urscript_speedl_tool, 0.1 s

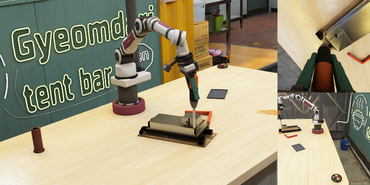R 186 534 1545, 23 97 6, -26 0 97, 35. Camera 748, -2 31 95, 100 7 0

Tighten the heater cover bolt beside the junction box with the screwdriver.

speedl(in_tool([0.021, 0.007, 0.061, 0.00, 0.00, 0.00]), a=5)
rq_move(176)
